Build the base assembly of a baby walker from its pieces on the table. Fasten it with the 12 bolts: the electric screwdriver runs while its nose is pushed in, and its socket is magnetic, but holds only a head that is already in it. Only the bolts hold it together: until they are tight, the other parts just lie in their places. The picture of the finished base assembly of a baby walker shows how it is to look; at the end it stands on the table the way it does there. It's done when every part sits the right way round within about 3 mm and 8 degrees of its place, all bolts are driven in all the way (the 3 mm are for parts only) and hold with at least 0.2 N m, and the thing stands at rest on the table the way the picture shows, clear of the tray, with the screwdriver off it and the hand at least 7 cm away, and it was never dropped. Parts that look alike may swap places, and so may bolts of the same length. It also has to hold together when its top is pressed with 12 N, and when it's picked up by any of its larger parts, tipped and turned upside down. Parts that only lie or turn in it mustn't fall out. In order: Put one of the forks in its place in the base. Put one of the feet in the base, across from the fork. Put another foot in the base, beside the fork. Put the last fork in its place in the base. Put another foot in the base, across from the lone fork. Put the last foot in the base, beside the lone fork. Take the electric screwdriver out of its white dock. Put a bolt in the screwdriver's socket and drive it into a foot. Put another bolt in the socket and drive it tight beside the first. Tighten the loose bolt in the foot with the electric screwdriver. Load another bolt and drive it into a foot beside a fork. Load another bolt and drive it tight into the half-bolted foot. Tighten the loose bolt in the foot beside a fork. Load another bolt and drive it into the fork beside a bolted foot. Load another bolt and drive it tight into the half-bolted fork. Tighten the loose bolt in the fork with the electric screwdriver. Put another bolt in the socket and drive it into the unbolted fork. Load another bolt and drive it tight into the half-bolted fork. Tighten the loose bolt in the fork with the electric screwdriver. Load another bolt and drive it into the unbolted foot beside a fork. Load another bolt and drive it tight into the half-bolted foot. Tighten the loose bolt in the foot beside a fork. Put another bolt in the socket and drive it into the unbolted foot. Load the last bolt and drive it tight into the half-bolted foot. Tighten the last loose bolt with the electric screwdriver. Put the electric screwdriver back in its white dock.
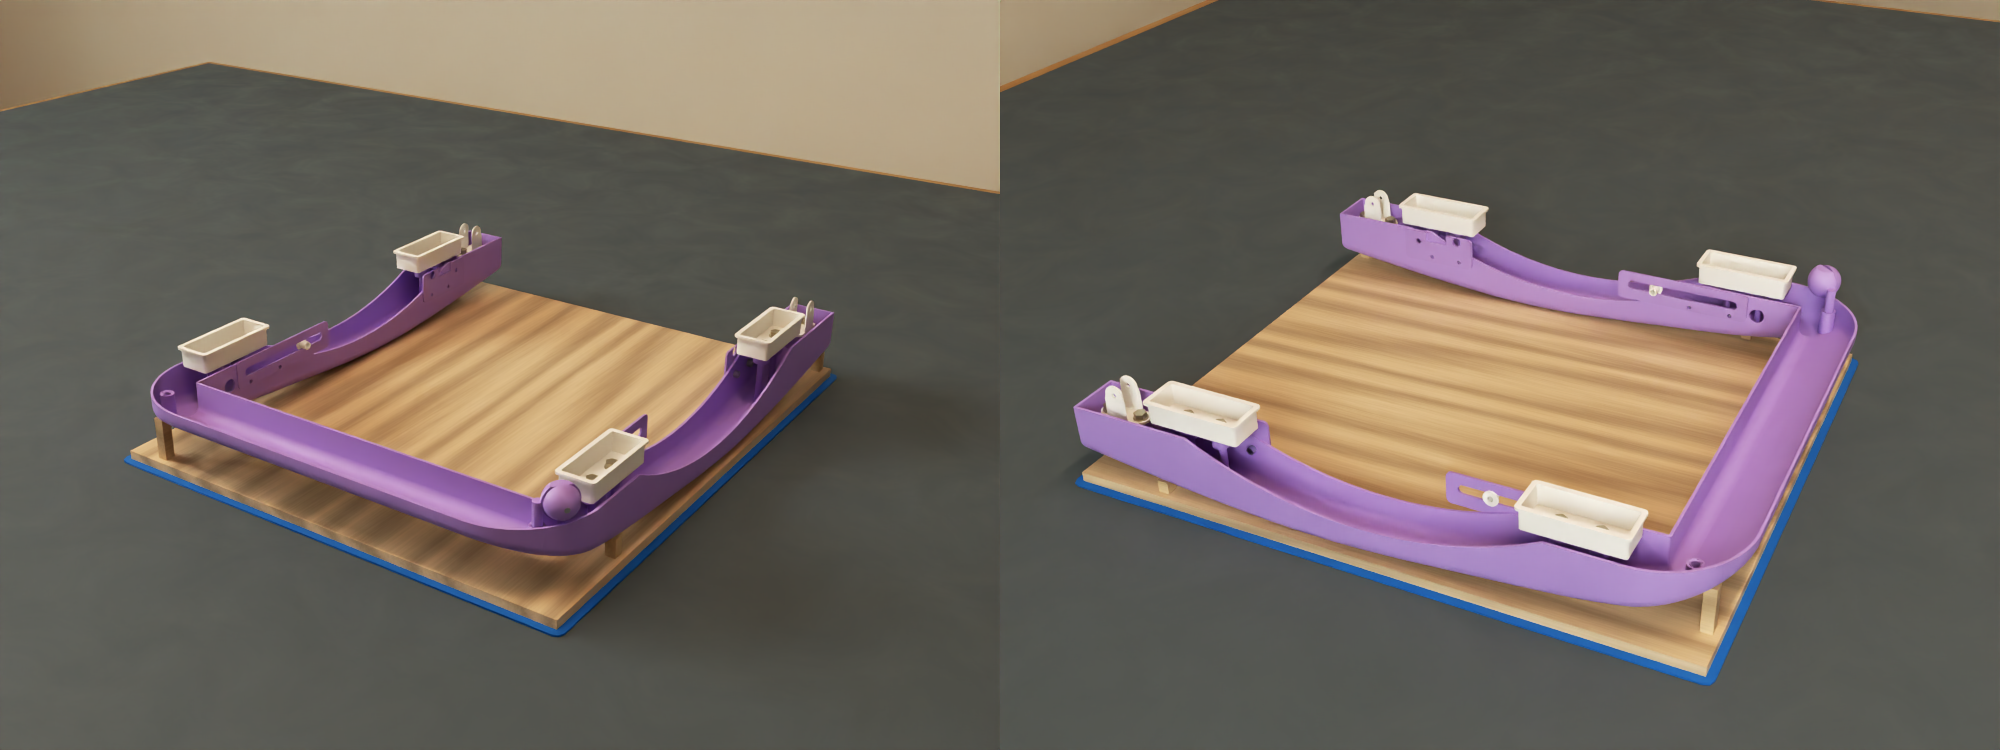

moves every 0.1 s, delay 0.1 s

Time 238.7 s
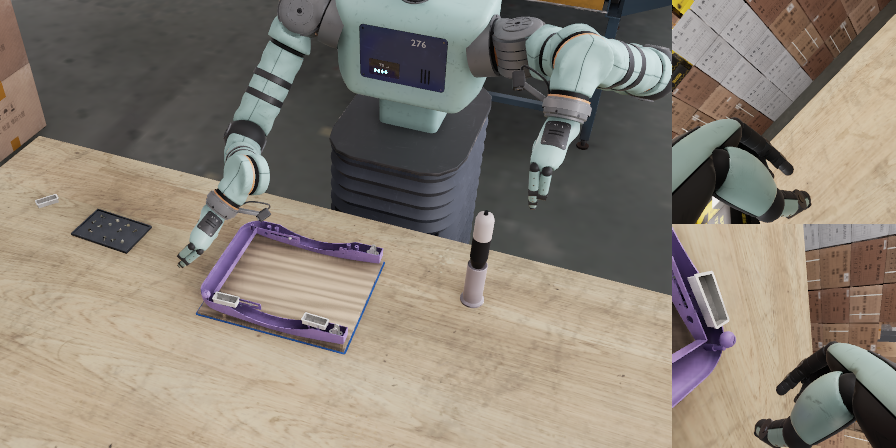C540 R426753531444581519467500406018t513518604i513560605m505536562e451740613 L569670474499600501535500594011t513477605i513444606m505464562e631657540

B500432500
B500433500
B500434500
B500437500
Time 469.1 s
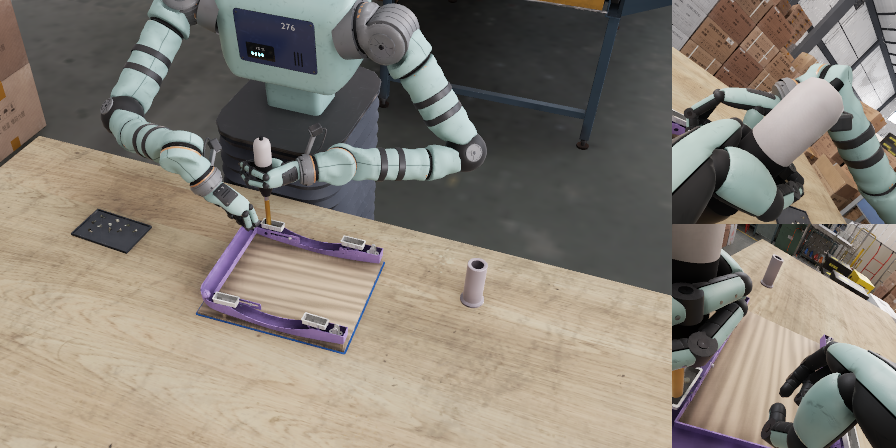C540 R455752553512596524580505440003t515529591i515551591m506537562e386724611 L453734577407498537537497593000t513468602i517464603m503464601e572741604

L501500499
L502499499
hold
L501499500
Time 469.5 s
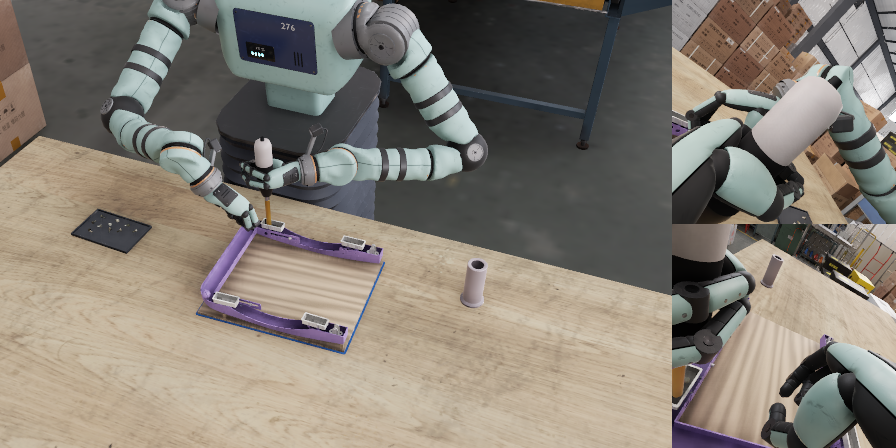C540 R455752552512596524580505440003t515529591i515551591m506537562e386724611 L454734576407499537537497593000t513468602i517464603m503464601e573741603

hold
hold
hold
hold
hold
hold
Lt508483493
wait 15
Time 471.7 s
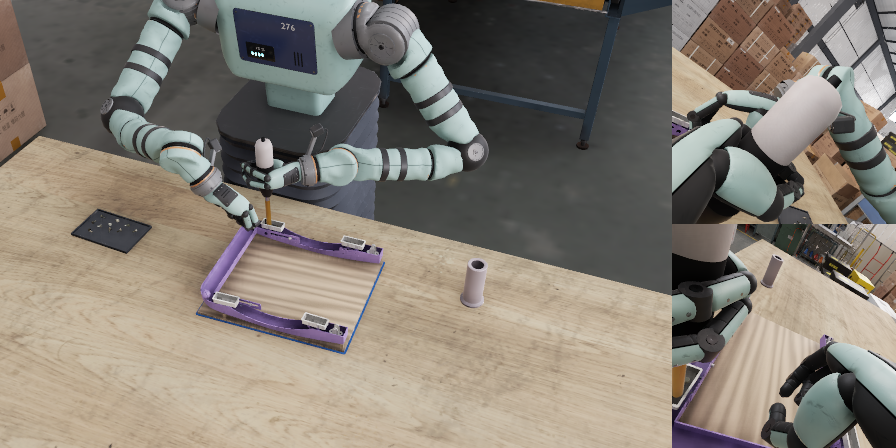C540 R455752552512596524580505440003t515529591i515551591m506537562e386724611 L454734576407499537537497593000t513468602i517463603m503464601e573740603

hold
hold
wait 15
R499499502
R496499503500501500500
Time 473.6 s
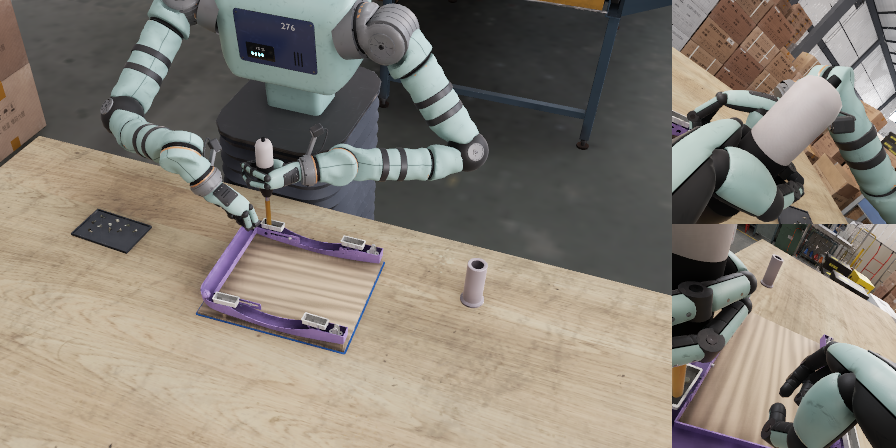C540 R455752552512596524580505440003t515529591i515551591m506537562e386724611 L454734576407499537537497593000t513468602i517463603m503464601e573740603

R492498504500503501500
R487498507500506501500 L500500502500500501500
R482498510500508501500 L500501502
R476498513500510502500 L500502501500500501500
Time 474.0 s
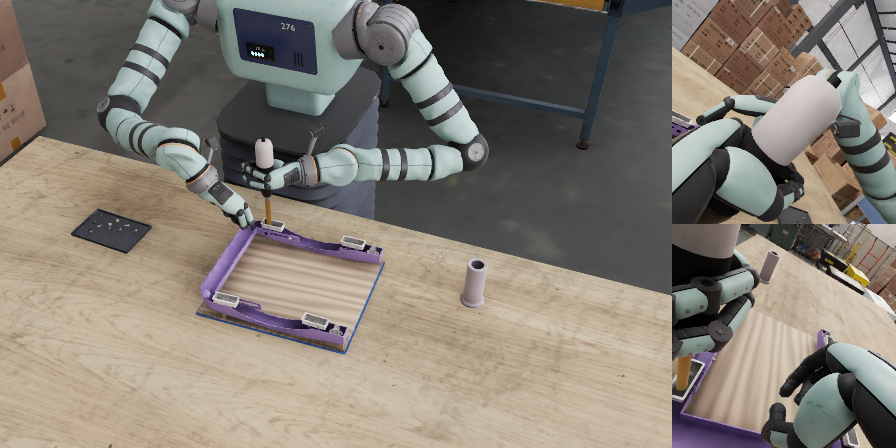C540 R452752554512596523577505436003t515529591i515551591m506537562e383725613 L454734576407498537537497593000t513468602i517463603m503464601e573740603

R471499515500511502500 L500503501
R470500515500511502500 L500503501
R470500515500512502500 Li497522485
R470500515500512502500e480502525 L499502500501500501500
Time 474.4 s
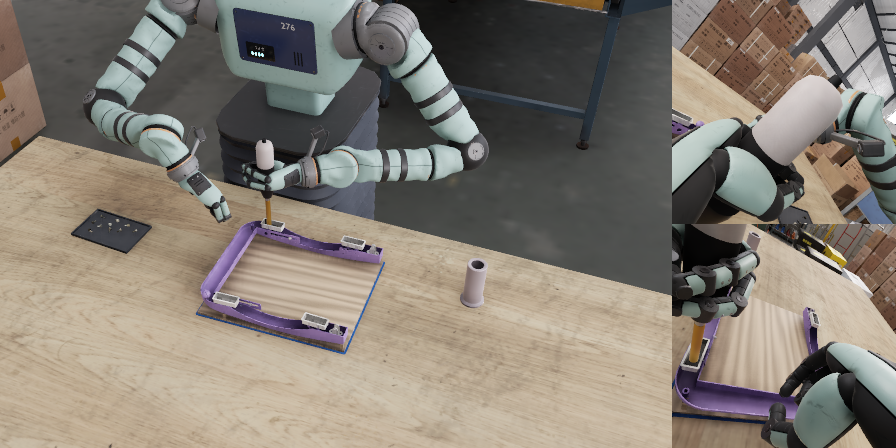C540 R440752560513597520565507425003t515529591i515551591m506537562e373725622 L454735576407498537537497593000t513469602i517463603m503464601e573740603

R470501515500511503500
R471504515501511503500
R471506515501512502500
R471507515500512502500
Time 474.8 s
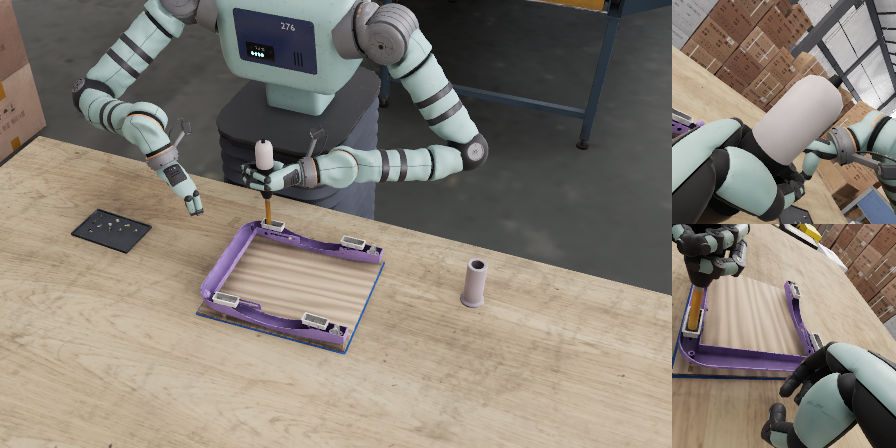C540 R427753566513598518550509414003t515529591i515551591m506537562e364725634 L454735576407498537537497593000t514469602i517463603m504465601e573741603

R472507516500512503500e489502529
R472507516500512503500 L501502501
R472506515500512502500
R471506515500512502500
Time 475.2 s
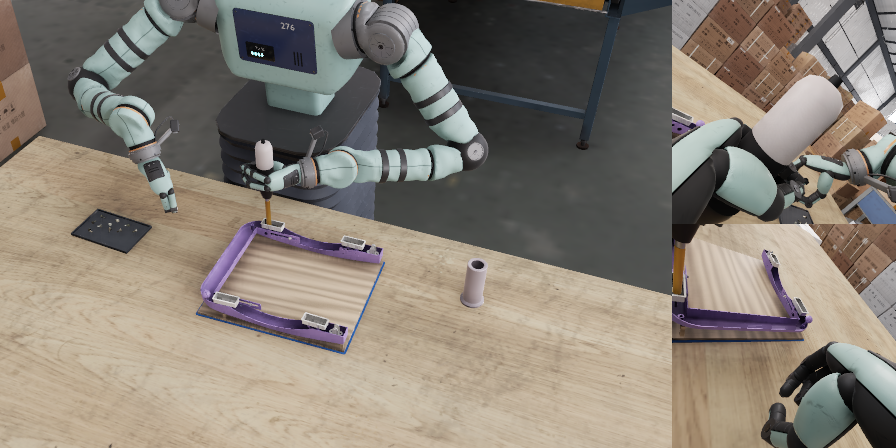C540 R414757573513598515533510406003t515529591i515551591m506537562e358726647 L454735576407498537537497593000t514469602i517463603m504465601e573740603

R471507515500512503500
R471507515500512503500
R471507514500511502500
R471507514500511502500e497497526 L500502501t506483493
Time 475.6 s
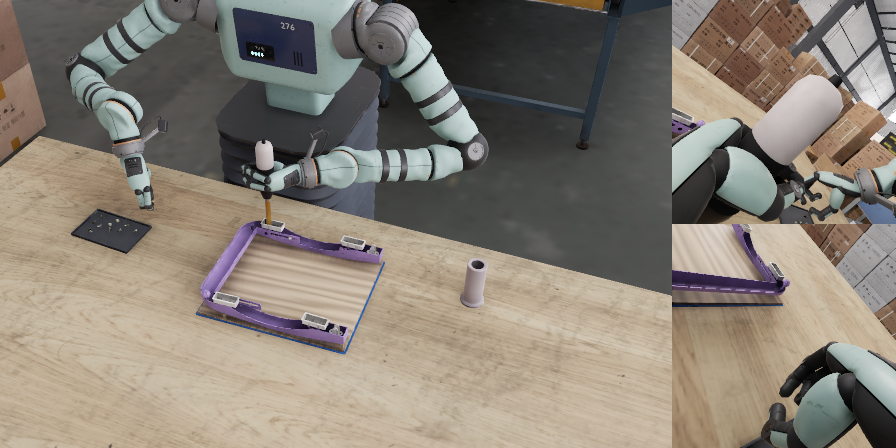C540 R401760579513598512514510402003t515529591i515551591m506537562e354724660 L454735576407499537537497593000t514469602i517463603m504465601e573740603

R471507514500512503500
R471509514500512503500
R472511514500512503500 L501502500
R473512514500512503500
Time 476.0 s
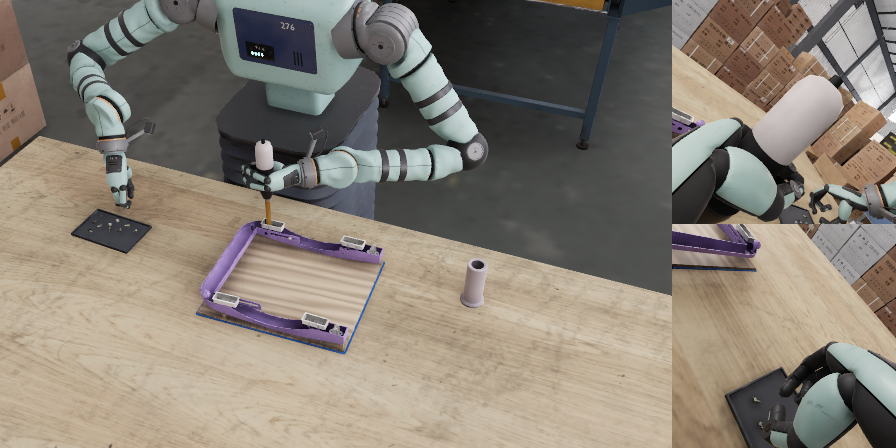C540 R387764585511599510496510401003t515529591i515551591m506537562e353722672 L454735576407499537537497593000t513468602i517463603m504465601e573741603

R473513514500511503500
R473514514500511502500
R475514513500511502500
R479513511500509502500
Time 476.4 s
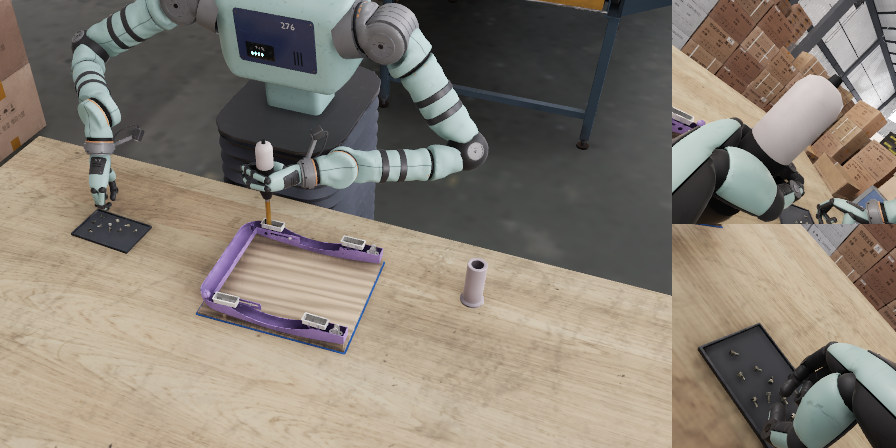C540 R375770592510599508479510403003t515529591i515551591m506537562e354720682 L454735576407499537537497593000t513468602i517463603m504465601e573740603

R485511507500507502500
R492507503500505502500
R497504501500503501500
hold
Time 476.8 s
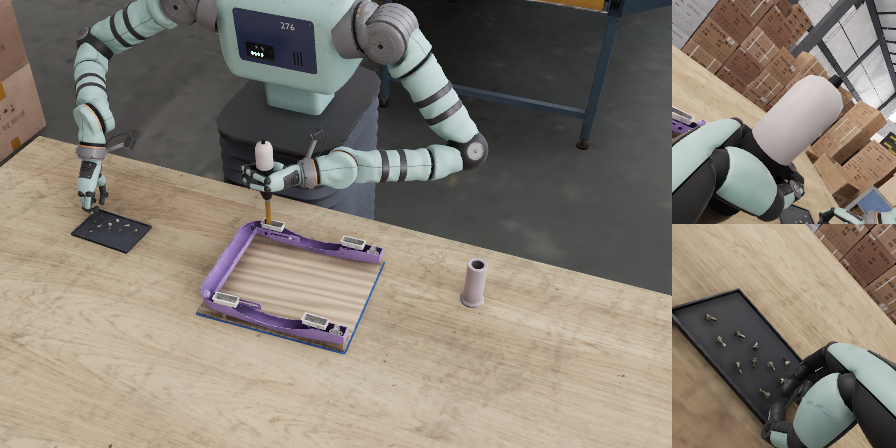C540 R368776595508599507468509406003t515529591i515551591m506537562e355721686 L454735576407499537537497593000t513468602i517463603m504465601e573741603

hold
hold
hold
hold
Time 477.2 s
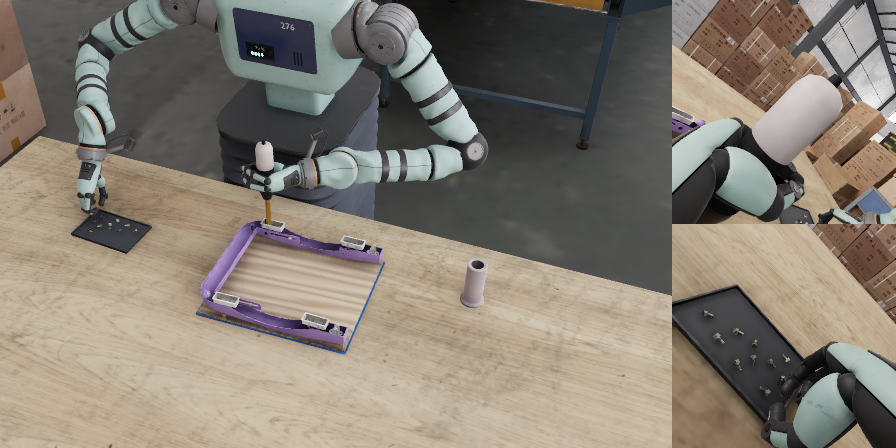C540 R367776595508599507467509406003t515529591i515551591m506537562e355722686 L454736576407498536536497593000t513469602i517463603m504465601e573741603

hold
hold
L501499500500500501500
L501498501
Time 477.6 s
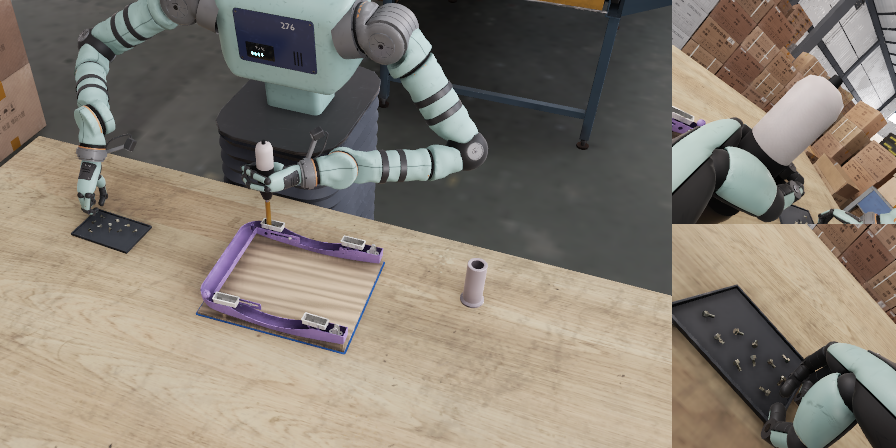C540 R367776595508599507467509406003t515529591i515551591m506537562e355722686 L454735576407498537537497593000t513469602i517463603m504465601e573741603

L501498501500500500500
L500498500t506483494
L500498500
L501498501
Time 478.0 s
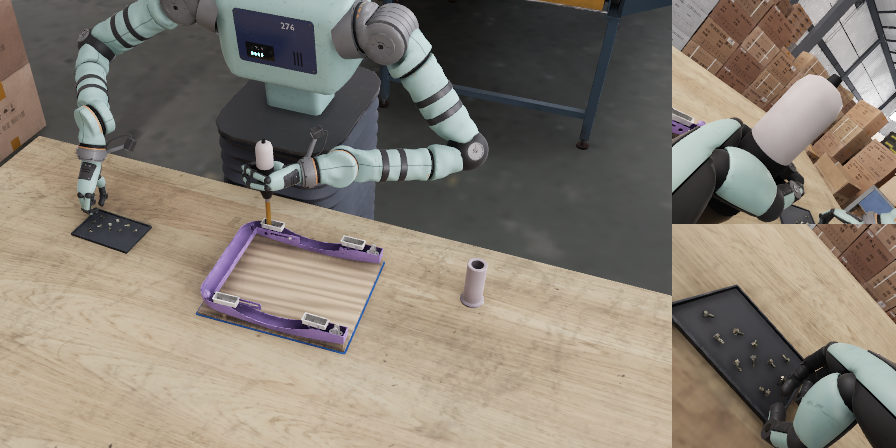C540 R367776595508599507467509406003t515529591i515551591m506537562e355722686 L454735576407499537537497593000t513468602i517463603m504465601e573740603

hold
hold
hold
hold
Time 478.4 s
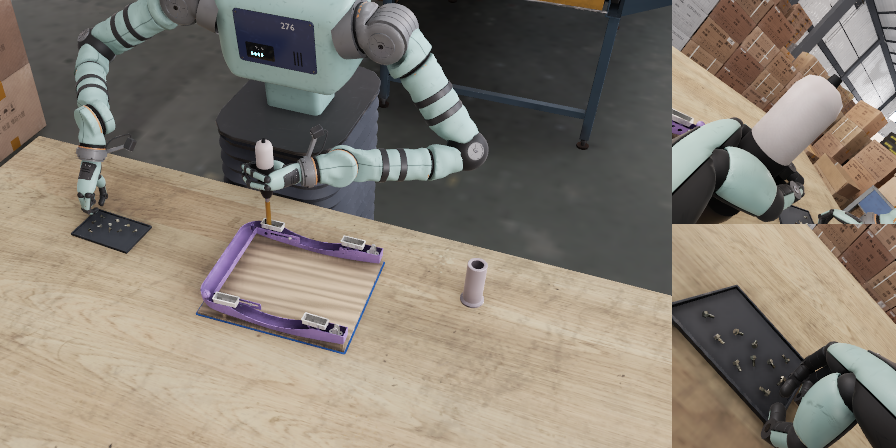C540 R367776595508599507467509406003t515529591i515551591m506537562e355722686 L454735576407499537537497593000t513469602i517463603m504465601e573740603

hold
hold
hold
hold
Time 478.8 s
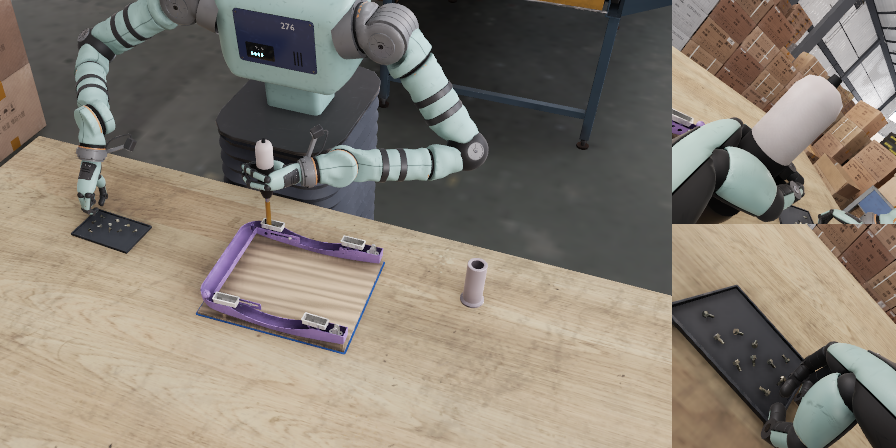C540 R367776595508599507467509406003t515529591i515551591m506537562e355722686 L454735576407499537537497593000t513469602i517463603m504465601e573740603

hold
hold
hold
hold
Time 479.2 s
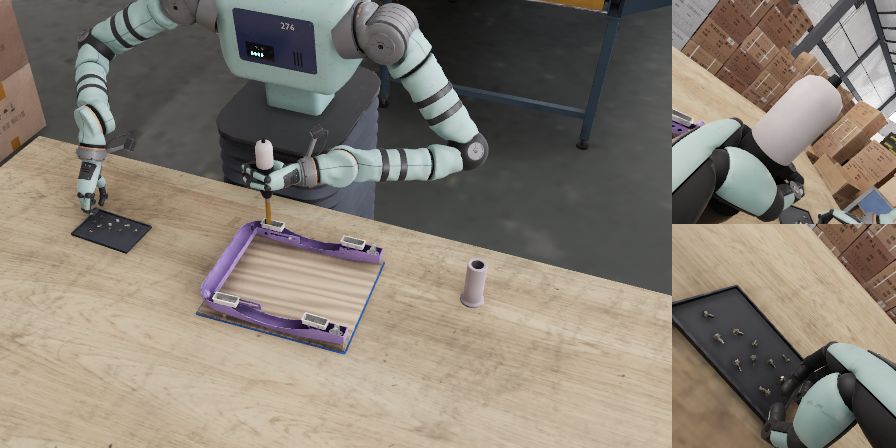C540 R367776595508599507467509406003t515529591i515551591m506537562e355722686 L454735576407499537537497593000t513469602i517463603m504465601e573740603

hold
hold
hold
hold
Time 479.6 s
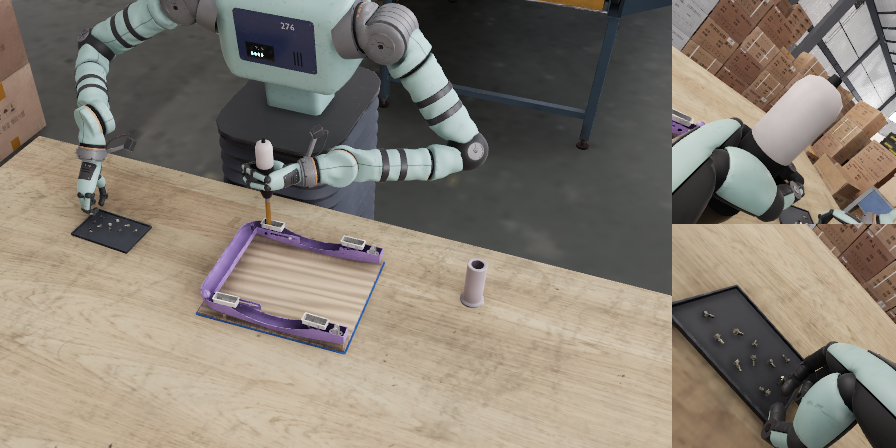C540 R367776595508599507467509406003t515529591i515551591m506537562e355722686 L454735576407499537537497593000t513469602i517463603m504465601e573740603

hold
hold
hold
hold
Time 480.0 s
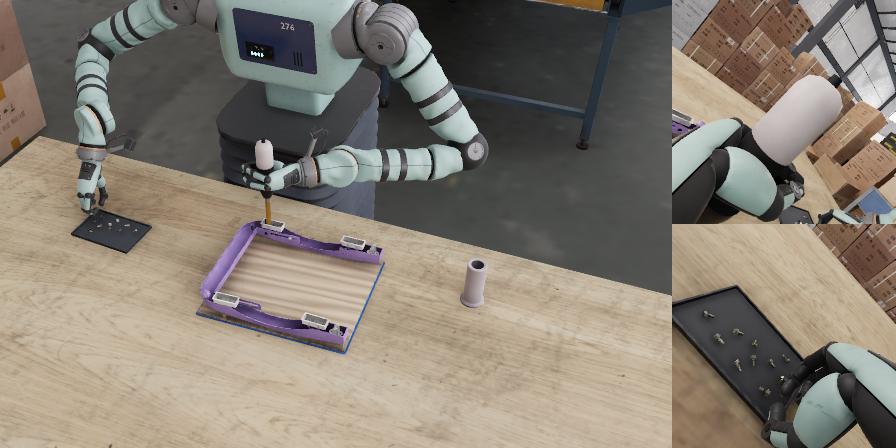C540 R367776595508599507467509406003t515529591i515551591m506537562e355722686 L454735576407499537537497593000t513469602i517463603m504465601e573740603

hold
hold
hold
hold
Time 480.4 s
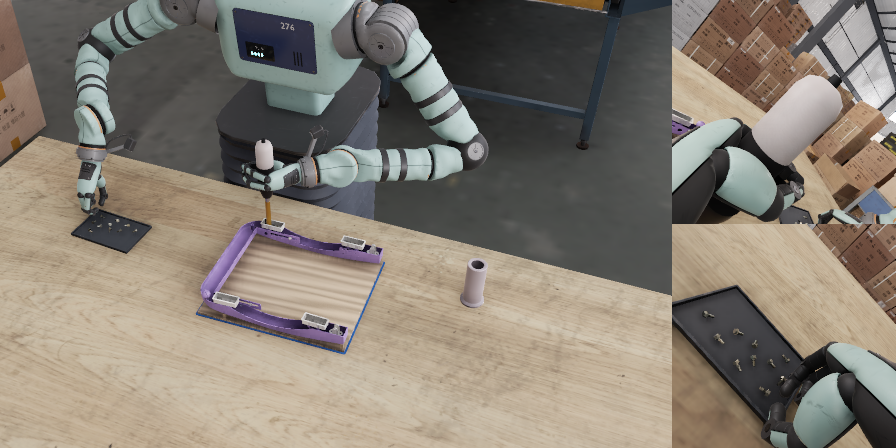C540 R367776595508599507467509406003t515529591i515551591m506537562e355722686 L454735576407499537537497593000t513469602i517463603m504465601e573740603

hold
hold
hold
hold
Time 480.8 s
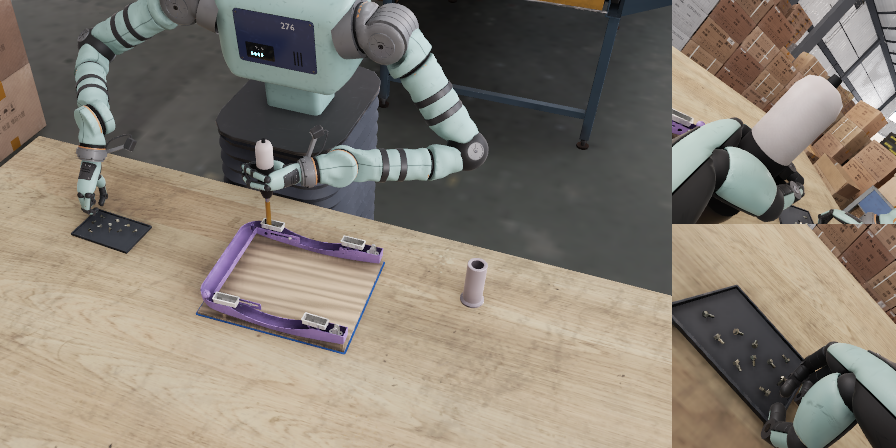C540 R367776595508599507467509406003t515529591i515551591m506537562e355722686 L454735576407499537537497593000t513469602i517463603m504465601e573740603

hold
hold
hold
hold
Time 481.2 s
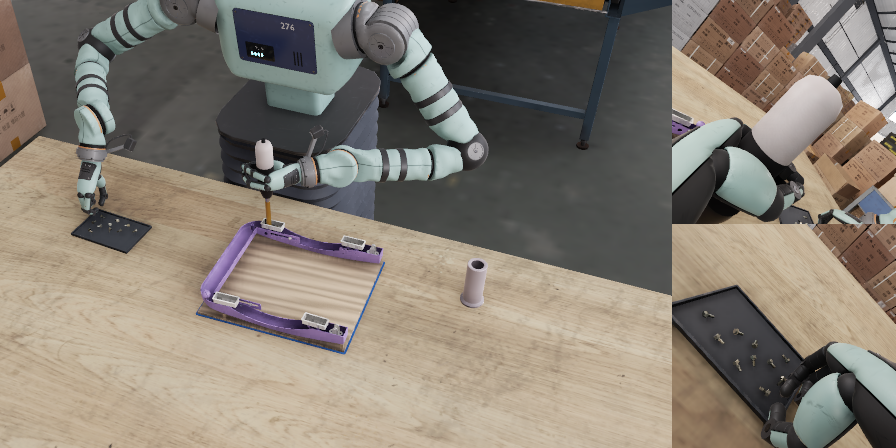C540 R367776595508599507467509406003t515529591i515551591m506537562e355722686 L454735576407499537537497593000t513469602i517463603m504465601e573740603

hold
Li497521486
hold
hold
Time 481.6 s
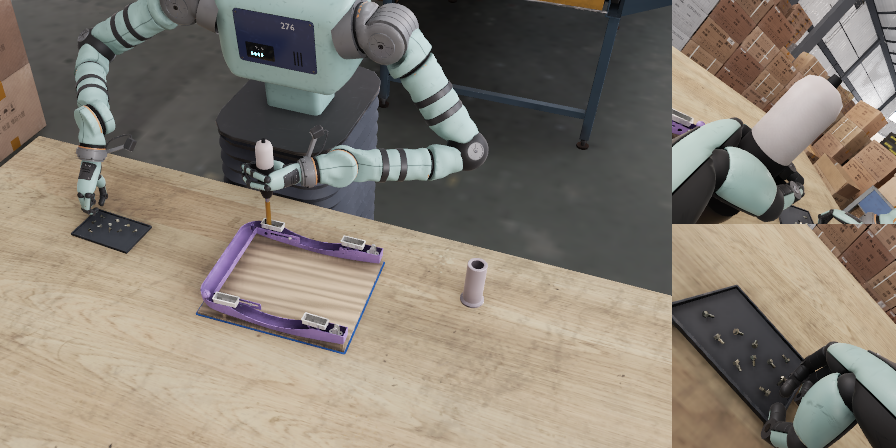C540 R367776595508599507467509406003t515529591i515551591m506537562e355722686 L454735576407499537537497593000t513469602i517463603m504465601e573740603

hold
hold
hold
hold
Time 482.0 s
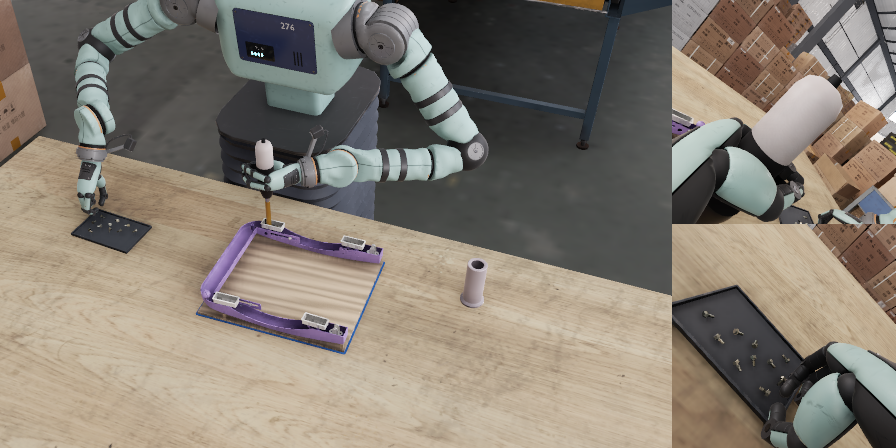C540 R367776595508599507467509406003t515529591i515551591m506537562e355722686 L454735576407499537537497593000t513469602i517463603m504465601e573740603

hold
hold
hold
hold
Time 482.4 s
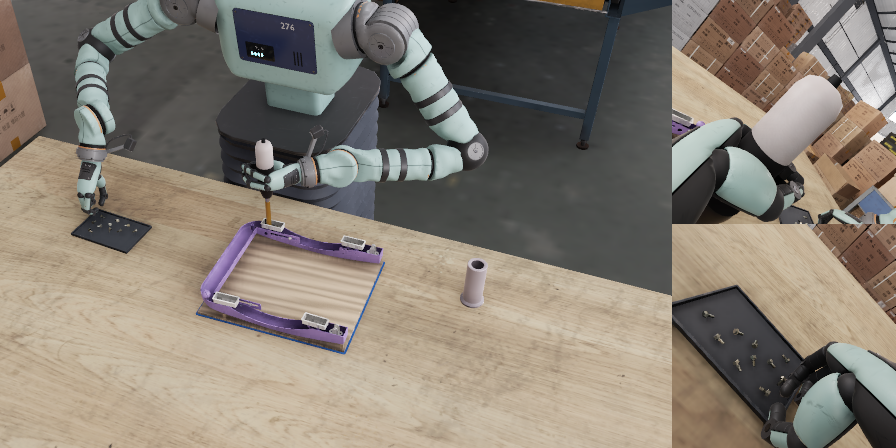C540 R367776595508599507467509406003t515529591i515551591m506537562e355722686 L454735576407499537537497593000t513469602i517463603m504465601e573740603

hold
R501499499
R503500498 L501498500
R504501496 L501495500
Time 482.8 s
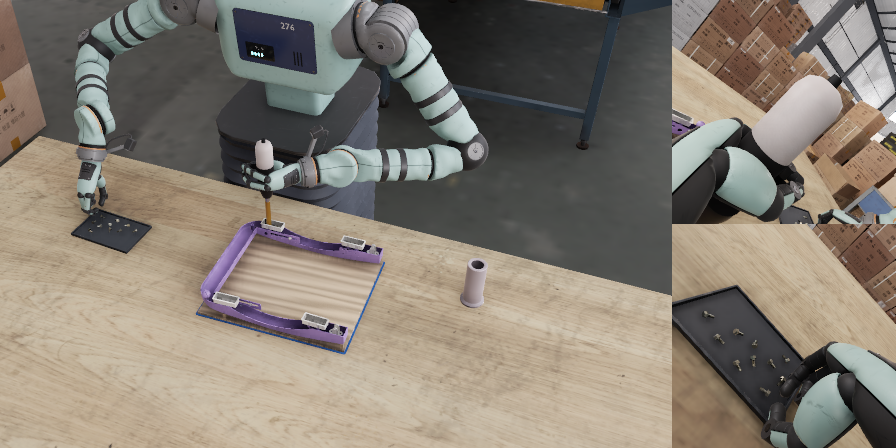C540 R367777594508599507467509406003t515529591i515551591m506537562e356722686 L454735576407499537537497593000t513469602i517463603m504465601e573740603

R505502494499500501500 L501492501
R505503494 L503491501
R504503497 L505493500
R502503499 L507495499
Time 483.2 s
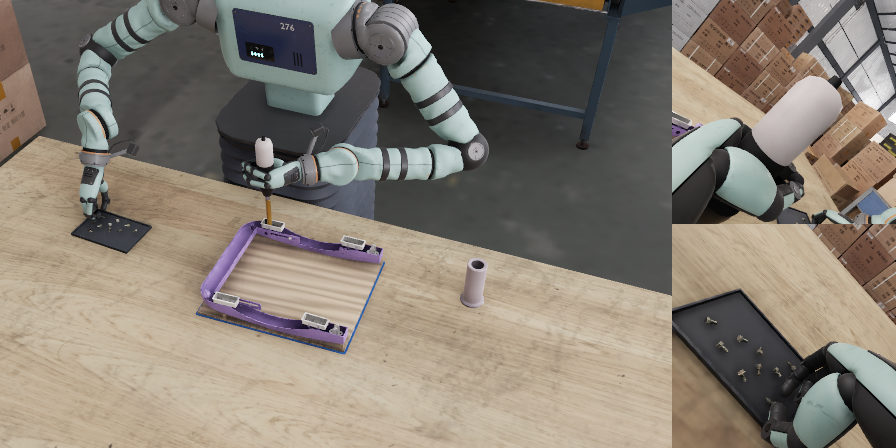C540 R369778592508600506466508406003t515529591i515551591m506537562e357725683 L455733576407498536537497593000t513469602i517463603m504465601e573740603

R501503500 L509497499
R501503501 L508499499
R501503501 L505500499
R501502501 L503500500
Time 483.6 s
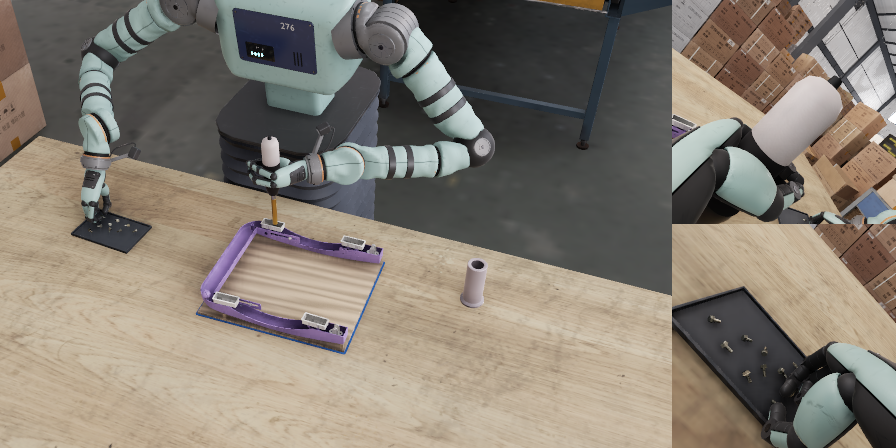C540 R370780591508600506466508406003t515529591i515551591m506537562e358726683 L458732575407498537537497593000t513469602i517463603m504465601e577737603

R500501500 L501500500
R500501501
R501501501i500500501
hold
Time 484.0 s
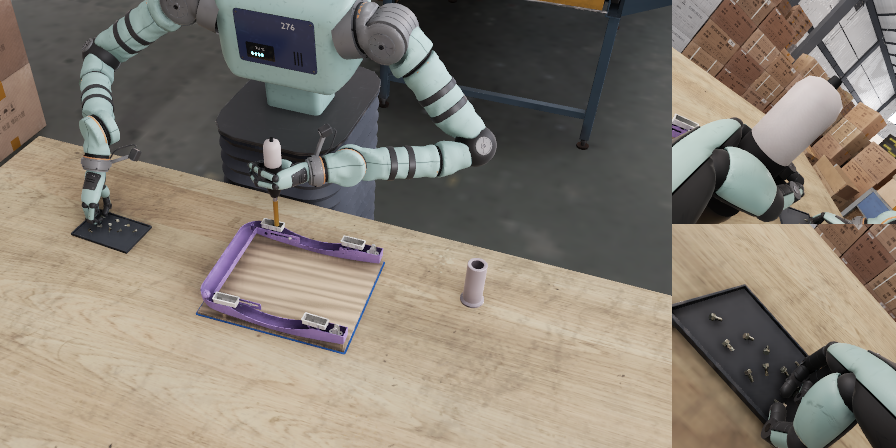C540 R370781591507600506466508406002t515529590i515550591m506537562e358727683 L458733574407498537537497593000t513469602i517463603m504465601e577737602

hold
hold
hold
hold
Rt500499500 Lt507482493
Ri499501502
hold
hold
Lt507483493
Ri499502502
Rt500501500
hold
hold
hold
hold
Ri499503501
hold
hold
Ri499503502
hold
Rt500499500
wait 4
Ri499503503
hold
L501499501
R500502501
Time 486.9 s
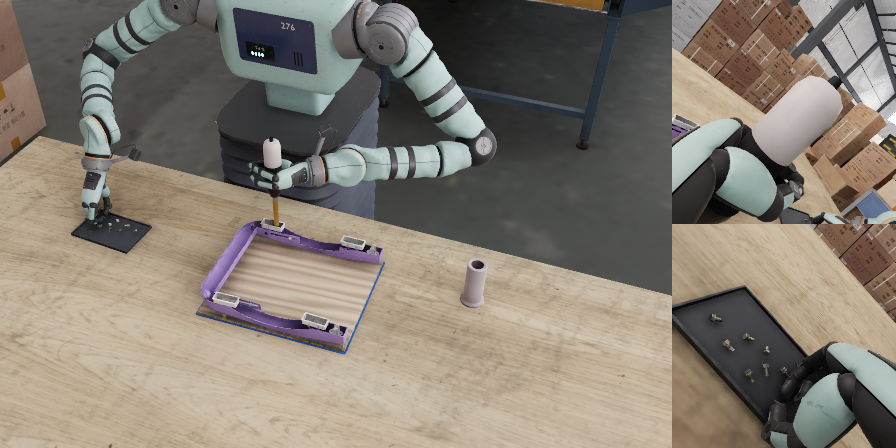C540 R370781591507600505466508406003t514528590i515550592m506537562e358727683 L458733575407498537537497593000t513468602i517463603m504464601e577737603

L500500501
hold
L500500500
Ri499504502 L501500500
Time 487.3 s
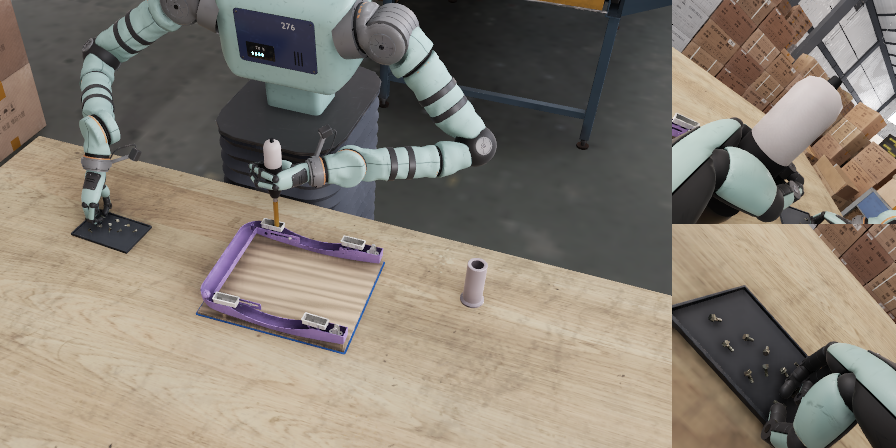C540 R370781591507600505466508406003t514528590i515550592m506537562e358727683 L458733575407498537537497593000t513468602i517463603m504464601e577737603

L500500501
Rt500505500i500496501 L500501501
Ri500496500 L500502501500500500500
Ri500495500 L500503500
